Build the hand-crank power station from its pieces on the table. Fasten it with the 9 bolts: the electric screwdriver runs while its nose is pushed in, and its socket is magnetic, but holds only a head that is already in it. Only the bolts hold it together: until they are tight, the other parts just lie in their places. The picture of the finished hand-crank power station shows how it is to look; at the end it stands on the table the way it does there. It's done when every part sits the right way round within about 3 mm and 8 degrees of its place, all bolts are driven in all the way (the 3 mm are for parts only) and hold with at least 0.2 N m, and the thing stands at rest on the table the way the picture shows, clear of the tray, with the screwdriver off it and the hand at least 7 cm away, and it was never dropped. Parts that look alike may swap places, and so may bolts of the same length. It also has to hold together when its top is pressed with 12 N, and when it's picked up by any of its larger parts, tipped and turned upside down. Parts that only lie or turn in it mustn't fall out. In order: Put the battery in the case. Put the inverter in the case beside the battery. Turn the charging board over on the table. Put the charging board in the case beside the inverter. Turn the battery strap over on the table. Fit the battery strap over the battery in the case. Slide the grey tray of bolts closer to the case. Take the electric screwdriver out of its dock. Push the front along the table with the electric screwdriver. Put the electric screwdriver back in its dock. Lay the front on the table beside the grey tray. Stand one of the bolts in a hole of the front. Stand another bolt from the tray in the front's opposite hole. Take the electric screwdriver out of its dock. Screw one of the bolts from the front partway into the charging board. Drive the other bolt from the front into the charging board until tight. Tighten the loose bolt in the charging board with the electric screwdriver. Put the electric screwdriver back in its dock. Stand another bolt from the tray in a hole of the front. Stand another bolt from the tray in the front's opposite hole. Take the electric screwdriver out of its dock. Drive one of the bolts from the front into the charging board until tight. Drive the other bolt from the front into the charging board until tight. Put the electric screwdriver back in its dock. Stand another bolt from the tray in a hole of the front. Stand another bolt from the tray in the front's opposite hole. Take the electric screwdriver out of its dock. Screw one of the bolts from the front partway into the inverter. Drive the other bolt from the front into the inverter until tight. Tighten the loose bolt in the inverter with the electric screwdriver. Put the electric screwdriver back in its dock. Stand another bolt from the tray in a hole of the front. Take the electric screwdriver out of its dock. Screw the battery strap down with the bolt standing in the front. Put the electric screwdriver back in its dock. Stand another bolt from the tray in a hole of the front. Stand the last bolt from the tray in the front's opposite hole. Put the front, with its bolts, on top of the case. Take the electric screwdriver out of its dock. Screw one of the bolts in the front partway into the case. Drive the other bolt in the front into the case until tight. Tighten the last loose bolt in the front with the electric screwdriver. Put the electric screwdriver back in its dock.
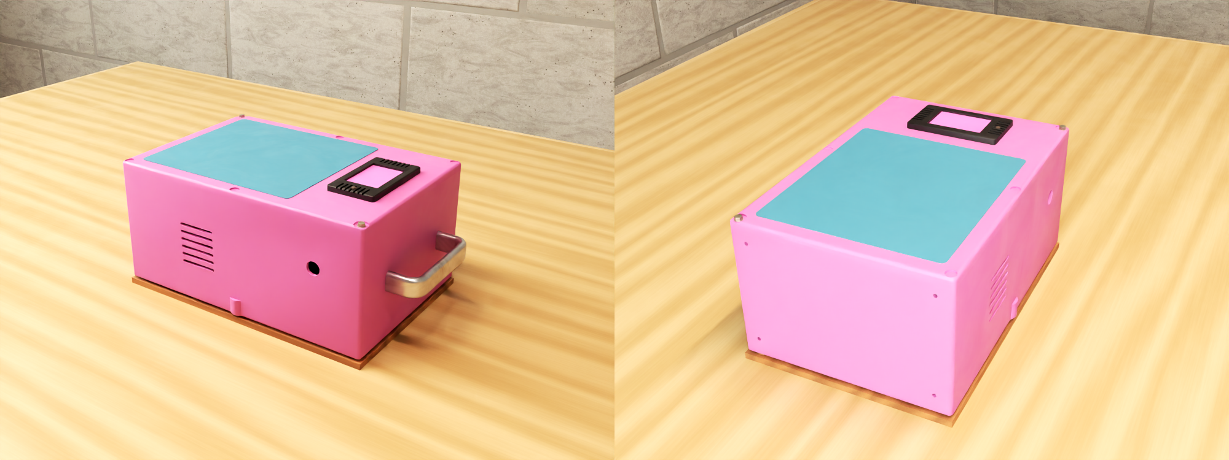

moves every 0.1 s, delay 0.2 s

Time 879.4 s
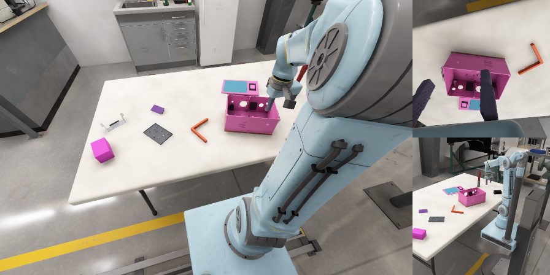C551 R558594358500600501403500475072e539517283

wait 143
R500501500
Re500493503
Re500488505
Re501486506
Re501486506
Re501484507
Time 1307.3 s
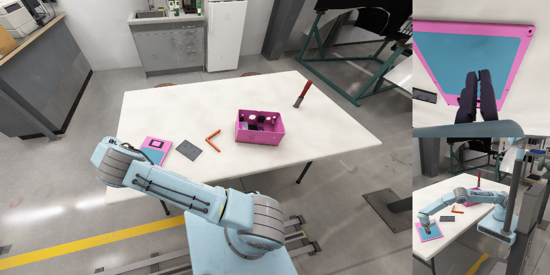C551 R394689351511599510403508522006e441597299

R477506494498516507500
R487510497499509504500
R495507500
R499502500500501500500
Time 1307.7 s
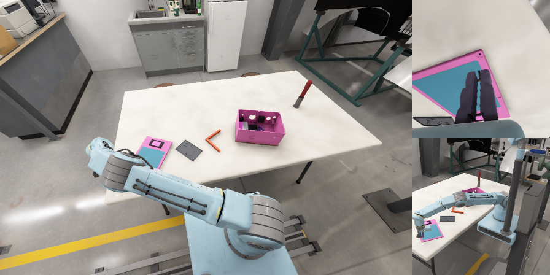C551 R384691348503600505411500545006e440604300

hold
hold
hold
hold
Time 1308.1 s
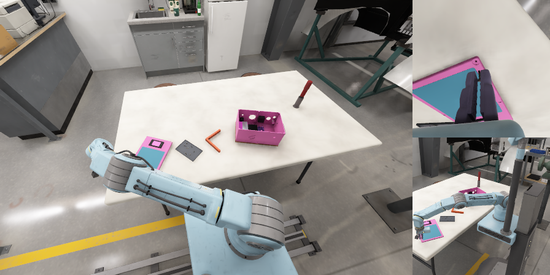C551 R383692348502600505412500547006e440605300

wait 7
R500502499
R501505499
R501506498
R501506498
R501505498
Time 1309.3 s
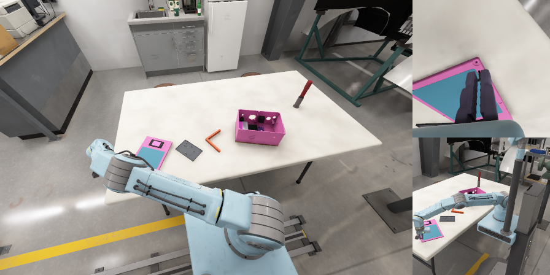C551 R383693347502600505412500547006e440606300

R501505499
R500505499
R500505499500499500500
R500504500
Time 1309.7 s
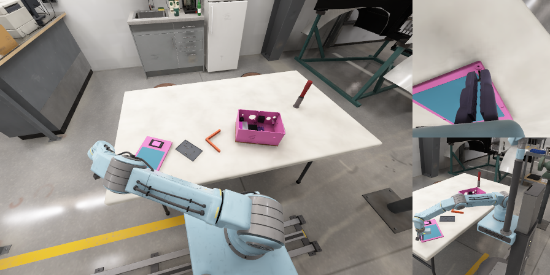C551 R384696347502600505412500547006e440607300

R500503500
R500503500
hold
R501501500
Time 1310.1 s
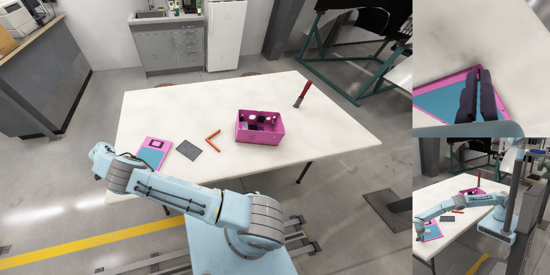C551 R384697347502600505411500546006e439608300

R501501500502500499500
R500501500505500497500
R500500499508500496500
R500500499509500495500
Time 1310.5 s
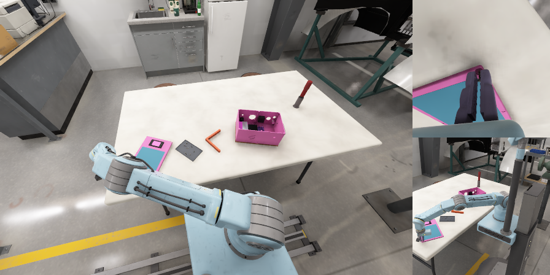C551 R384698347503600507411500546006e439609298

R499500499511500494500
R498501499512500494500
R499502499513500494500
R500502499512500494500
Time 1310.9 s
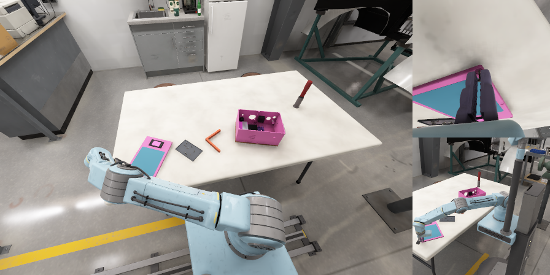C551 R384698346513596524411500546006e437613291

R500502499510500494500
R499502499509500495500
R500502499506500497500
R500501499503500499500
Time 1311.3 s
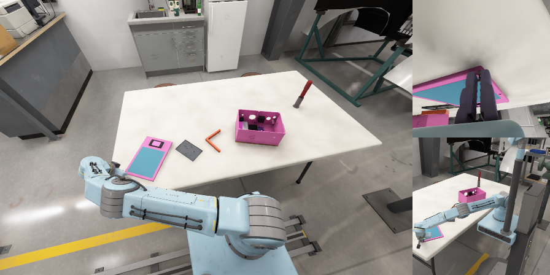C551 R384698346520590538411500546006e436620285

hold
hold
hold
hold
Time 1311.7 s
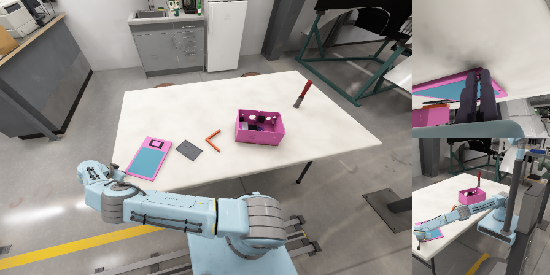C551 R384699346521588542411500546006e435621284

hold
hold
R500500500500500500514
R500500500500500500505
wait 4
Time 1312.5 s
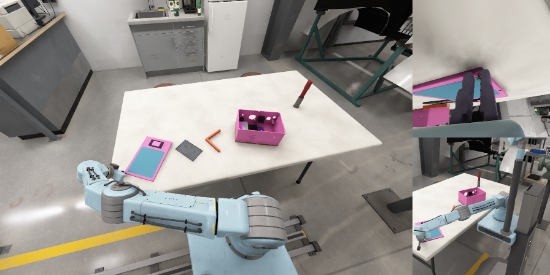C551 R384699346521588542411500546011e435621284

hold
R499498500
R498496499
R498494499
R499493498
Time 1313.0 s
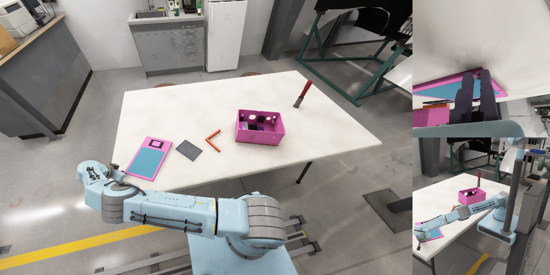C551 R383698346521588542411500546011e435620284

R499492498
R499489499
R499485499
R499485499e499493494
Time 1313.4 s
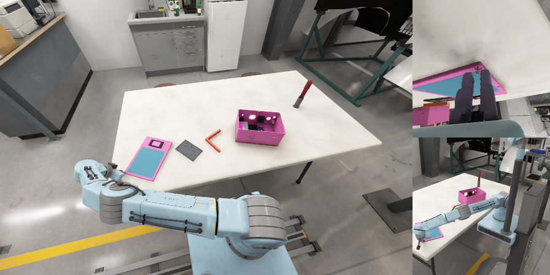C551 R383695345521588542411500546011e435618283

R500492499
hold
hold
R500499500
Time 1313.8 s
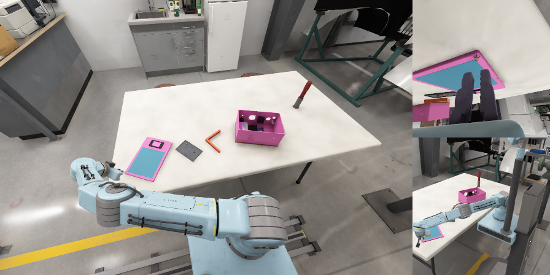C551 R383692345521588542411500546011e435617281

hold
hold
hold
hold
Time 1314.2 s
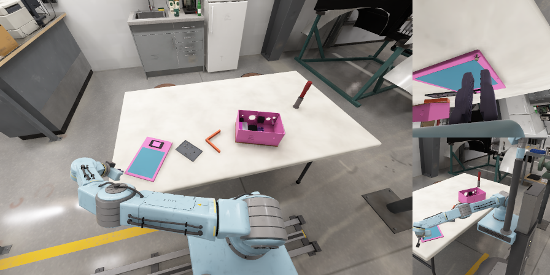C551 R383691345521588542411500546011e435617281

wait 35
B500499500
B500494500
R500500500 B499487500
B499479500
B499471500
B499463500
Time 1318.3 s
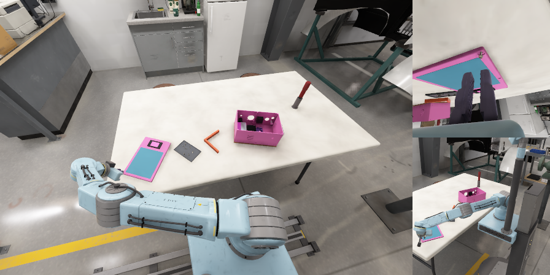C551 R383691345522588542411500546011e435617282

B499456500
B498451500
B498446501
B499441501
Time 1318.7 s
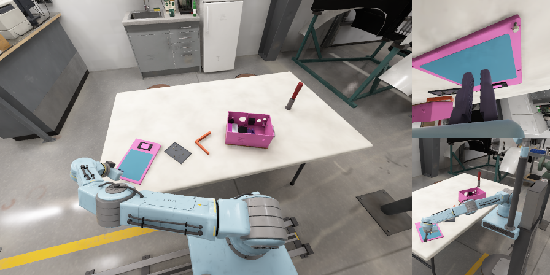C551 R383691345522588542411500546011e435617281

B498437500
B497435500
B498433500
B498431500
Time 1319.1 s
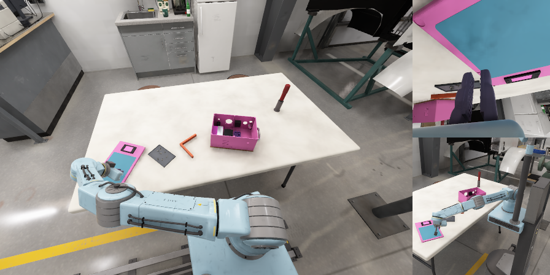C551 R383691345521588542411500546011e435617281

B498430500
B498431501
B498433501
B498435500
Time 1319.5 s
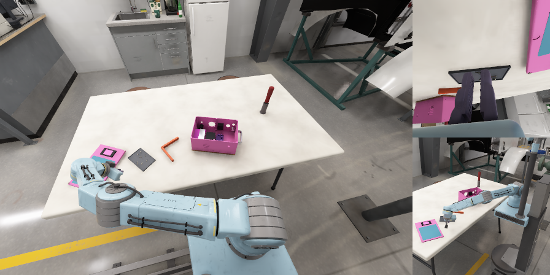C551 R383691344521588542411500546011e435617281

B498439500
B498442500
B498447500
B498453500
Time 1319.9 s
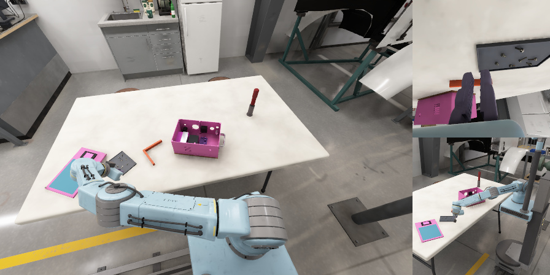C551 R382691345521588542411500546011e432617281

B499459500
B499466500
B499474500
B499481501
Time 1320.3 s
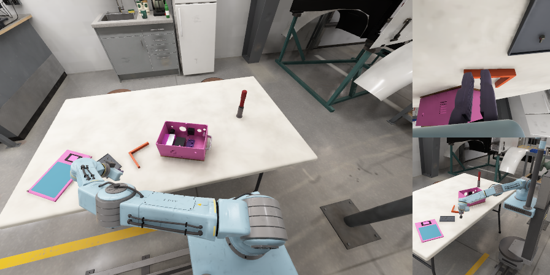C551 R382691344521588542411500546011e435617281

B499489501
hold
hold
hold
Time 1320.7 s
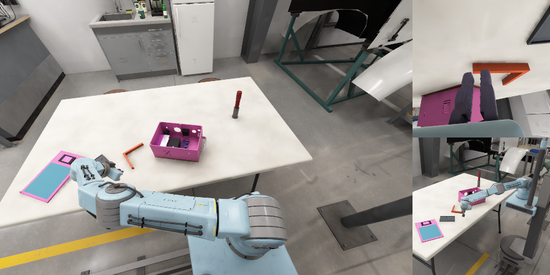C551 R383691345521588542411500546011e435617281

hold
hold
hold
hold
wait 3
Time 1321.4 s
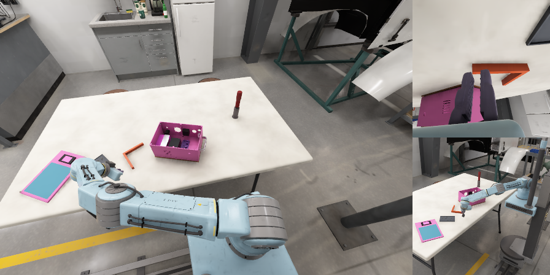C551 R383691345521588542411500546011e435617281

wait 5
R500497500
R501486500
R503474501500501500500
R508462505501503502500
R515458510501505503505
R526460515502509505500
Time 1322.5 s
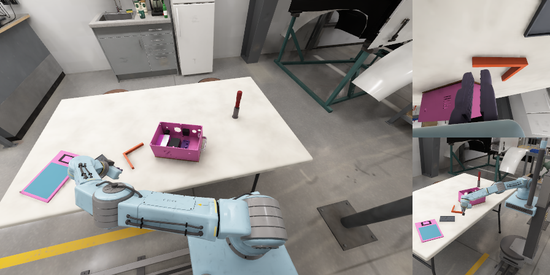C551 R384684345522588542412499547011e435608279

R535466520503512507500
R540476524504514508500
R542485527504516509500
R543491528503516509500
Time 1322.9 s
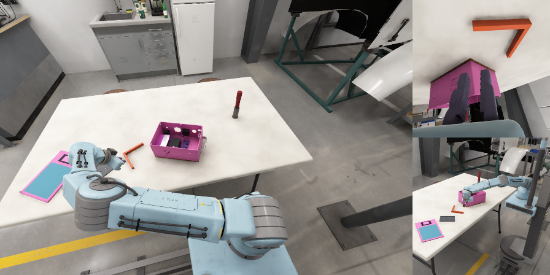C551 R396667352519589542420490559016e438591276

R544492528503516510503
R544493528503516510500
R544493528503517509503e507485511
R543493528503516509500
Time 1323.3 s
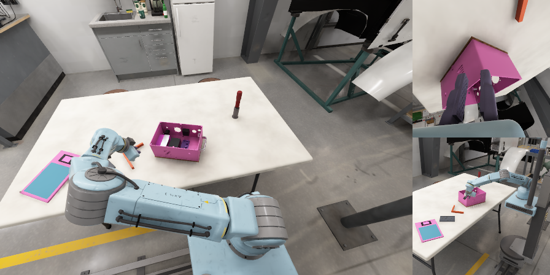C551 R415664364516589542439476575019e442581279

R543492528503516509500
R544492528503517510500
R544493527503516510504
R545493527503516509500
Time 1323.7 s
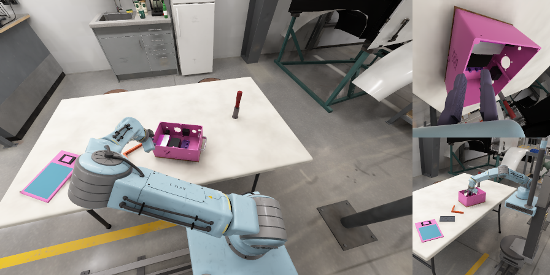C551 R434660377514590542463465586021e446574287

R545493527502516509503
R545493528502516510500
R545493529502517510500
R544492528502516509500
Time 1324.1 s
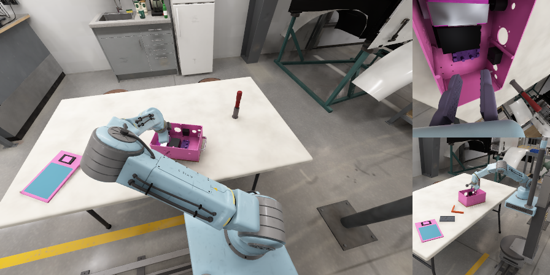C551 R453657388512590543490458590027e453567300

R543492527502516509504
R544492528502517510500
R544492528502516510503
R545492528502516510500
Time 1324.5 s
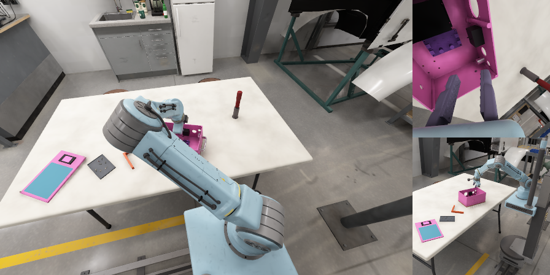C551 R473654400509590543519456588032e463562313

R545492527502516510500
R544492528501516510500
R545493529501516510504
R546493529501517510500
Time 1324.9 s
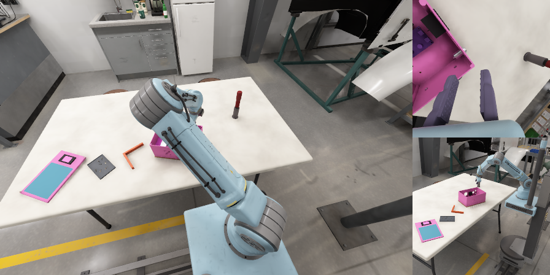C551 R492651412506590543546459579034e475559326

R545493527501516510500
R545492527501516510500
R545492528501516510504
R544492528501517510500
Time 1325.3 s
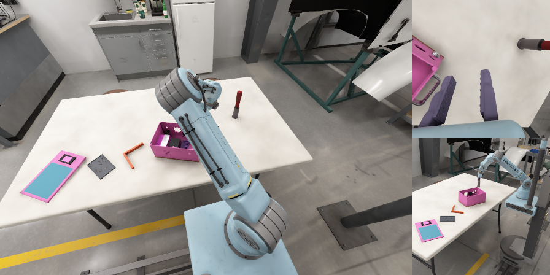C551 R512648425503590543569467564038e487560338

R545492528501517510500
R545493528501516510500
R545492529500516510504e529519525
R545493529500516510500
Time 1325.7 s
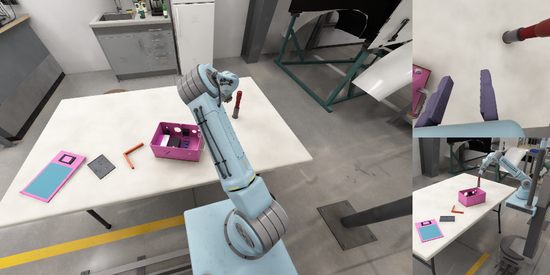C551 R531644436501590544587478543042e499565349

R543494528500516509500
R543494527500516509500
R538496525500514508500
R527502520501510506500
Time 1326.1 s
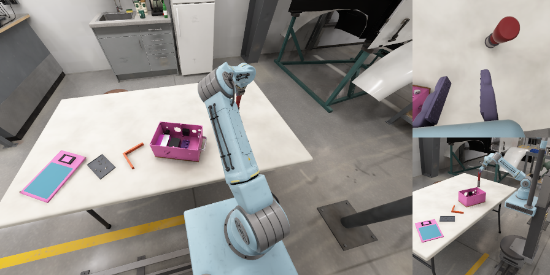C551 R550641449498590543597492521046e514575360

R515506513501505504500
R506505507501502502505
hold
R500500500500500500496
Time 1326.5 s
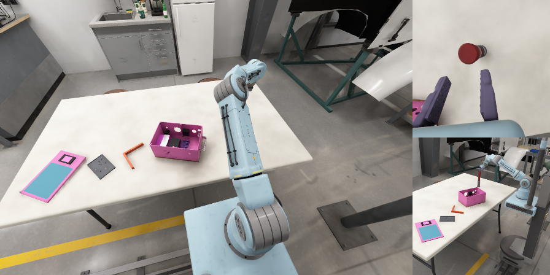C551 R561642456496590544600500508052e523581364

hold
R500500500
hold
hold
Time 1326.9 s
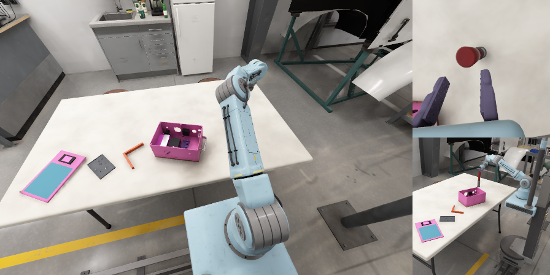C551 R561642456496590544600500508048e523581364

hold
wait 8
R500503502
R499508505
R499512507
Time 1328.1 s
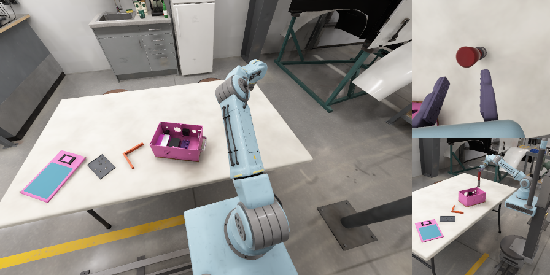C551 R561642457496590544600500508048e523582364

R500511506500500499500
R500509504
R500509503
R500509504
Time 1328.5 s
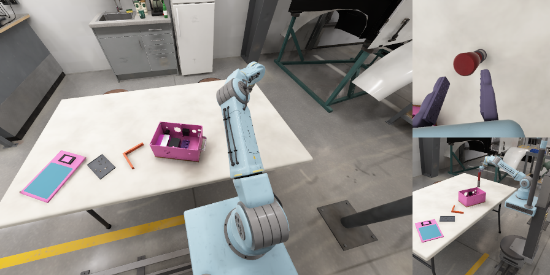C551 R561647459497590544600499508048e524586366

R500509504
R500508504
R500508505
R500508505
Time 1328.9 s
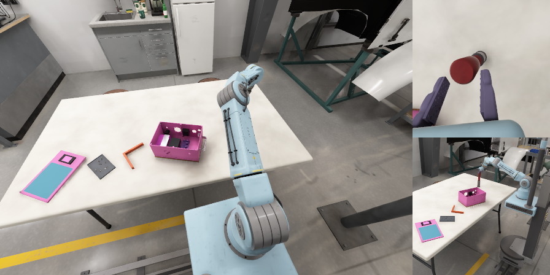C551 R560651461497590544600499508048e525589367

R500509504
R499508503
R499508504
R500508504
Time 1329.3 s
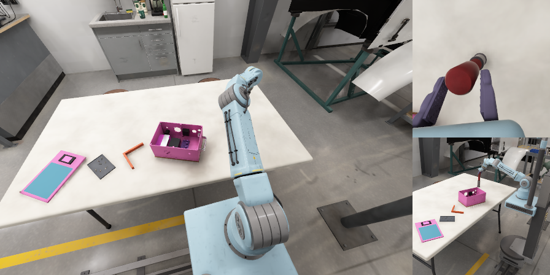C551 R560655463497590544600499508048e527593368

R500509504
R500508504
R500509504
R500508503
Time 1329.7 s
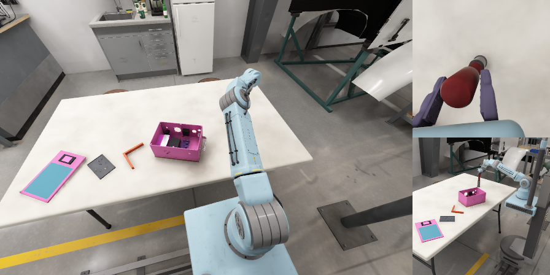C551 R560658464497590544600499508048e528596369

R499504502
hold
hold
hold
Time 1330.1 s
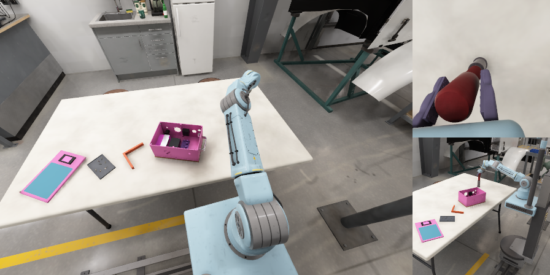C551 R560660465497590544600499508048e529598370

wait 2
R500500500500500500460
R500500500499500500460
R500500500499500500460
R501501500500500500464
hold
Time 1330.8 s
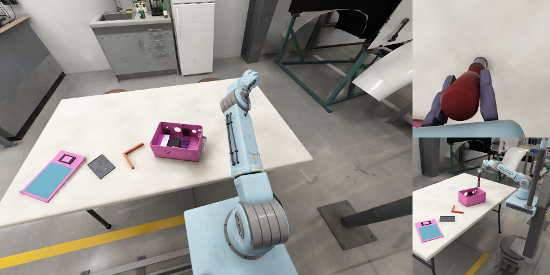C551 R560660465497590543600500508035e529599370

hold
R503500500
hold
hold
